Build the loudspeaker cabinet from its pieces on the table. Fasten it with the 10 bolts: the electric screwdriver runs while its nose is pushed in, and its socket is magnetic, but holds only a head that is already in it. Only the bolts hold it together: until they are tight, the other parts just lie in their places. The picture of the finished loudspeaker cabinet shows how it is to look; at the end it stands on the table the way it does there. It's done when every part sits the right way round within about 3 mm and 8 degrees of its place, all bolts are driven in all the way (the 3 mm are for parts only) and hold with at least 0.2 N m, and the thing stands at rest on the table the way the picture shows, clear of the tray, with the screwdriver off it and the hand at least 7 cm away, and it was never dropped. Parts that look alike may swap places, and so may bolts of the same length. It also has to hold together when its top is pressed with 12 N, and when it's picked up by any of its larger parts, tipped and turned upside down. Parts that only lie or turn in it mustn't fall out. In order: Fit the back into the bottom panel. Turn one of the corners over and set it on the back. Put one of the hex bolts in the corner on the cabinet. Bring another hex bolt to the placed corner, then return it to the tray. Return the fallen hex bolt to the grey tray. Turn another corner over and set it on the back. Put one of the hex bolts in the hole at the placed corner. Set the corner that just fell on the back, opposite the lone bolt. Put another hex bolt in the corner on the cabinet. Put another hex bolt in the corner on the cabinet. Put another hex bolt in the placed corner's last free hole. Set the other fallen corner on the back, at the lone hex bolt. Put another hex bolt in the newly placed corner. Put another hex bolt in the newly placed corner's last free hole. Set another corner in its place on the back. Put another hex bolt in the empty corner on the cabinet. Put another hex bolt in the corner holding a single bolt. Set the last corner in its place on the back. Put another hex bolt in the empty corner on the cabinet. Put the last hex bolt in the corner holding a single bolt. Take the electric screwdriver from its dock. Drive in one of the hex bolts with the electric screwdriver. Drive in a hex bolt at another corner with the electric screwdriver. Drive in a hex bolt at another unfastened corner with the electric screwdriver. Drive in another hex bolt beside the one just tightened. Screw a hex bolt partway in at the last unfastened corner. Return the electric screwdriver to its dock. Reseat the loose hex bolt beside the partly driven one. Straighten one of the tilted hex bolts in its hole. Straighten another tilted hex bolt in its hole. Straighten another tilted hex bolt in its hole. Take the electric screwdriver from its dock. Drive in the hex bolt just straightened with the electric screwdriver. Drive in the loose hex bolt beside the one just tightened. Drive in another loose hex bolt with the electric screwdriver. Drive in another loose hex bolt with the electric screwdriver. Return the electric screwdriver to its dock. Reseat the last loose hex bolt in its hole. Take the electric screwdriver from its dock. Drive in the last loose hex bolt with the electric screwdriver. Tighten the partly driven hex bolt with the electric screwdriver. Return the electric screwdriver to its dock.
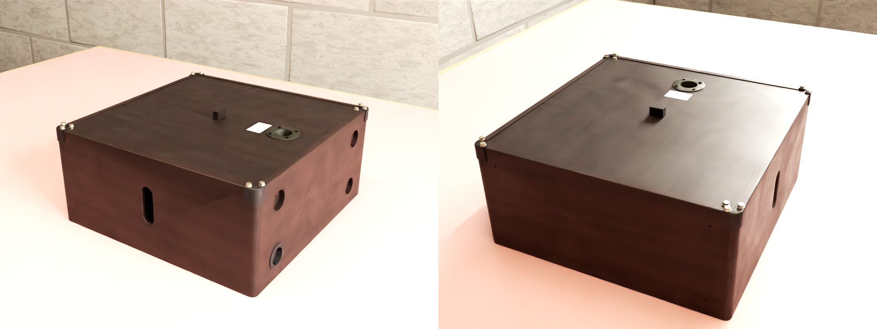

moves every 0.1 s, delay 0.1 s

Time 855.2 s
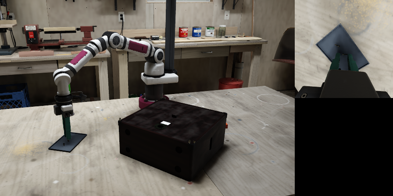C520 R414632494501600493444506583020

R499497496500476502500
R498501494500469502504
R498503494500464502500
R497504494500462502500
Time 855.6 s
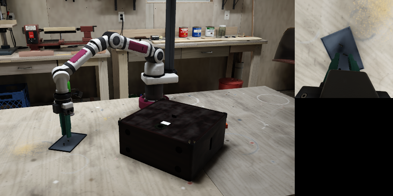C520 R413630492501600493420505560024

R496504494500462502500
R496504494499463502500
R497504495499466502500
R497504496499471502500
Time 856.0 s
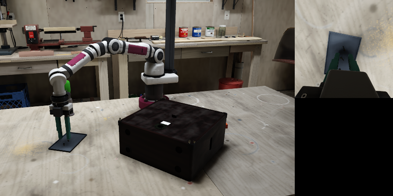C520 R412632490502600494400502507024

R498503496499479502500
R499502498499488501500
R500500499500495501500
hold
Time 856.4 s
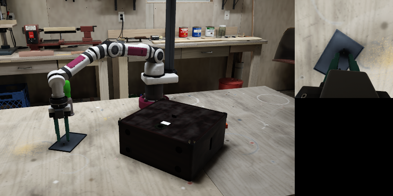C520 R411633488502600493403500474024

R500500500500500500500
hold
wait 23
R500501500500500500488
R500502499500499500500
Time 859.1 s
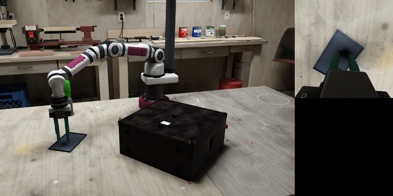C520 R411633488502600494404500473024

R500504499500497500500
R500505500500496500500
R500505500500497500500
R500505500
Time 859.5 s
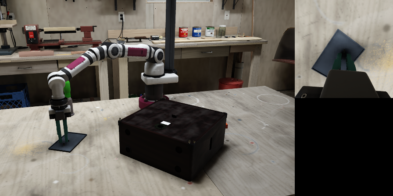C520 R411634488502600494405500470012

R499504500
R499504500
R500503500
R500503500
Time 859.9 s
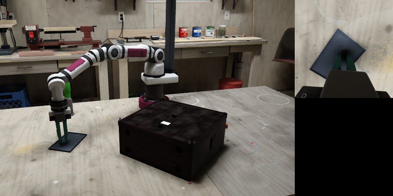C520 R411636488502600494405500469012

hold
R500500500
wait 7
R501499500
R501498499
hold
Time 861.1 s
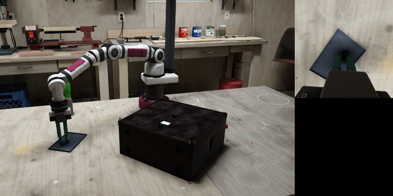C520 R411636488502600494405500469012

hold
R500501500
R500502500
R500502500
hold
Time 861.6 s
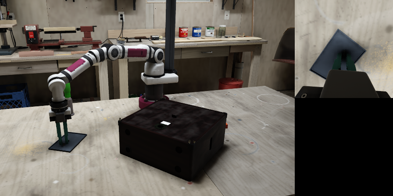C520 R411636488502600494405500469012

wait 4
R500501500500499500488
hold
R500501500500500500500
hold
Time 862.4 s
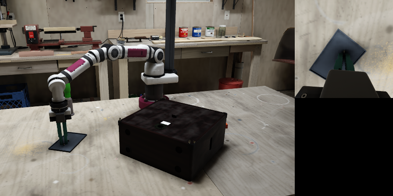C520 R411637488502600494405500468006

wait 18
R501500500
R500498500
R499493500
R499487500
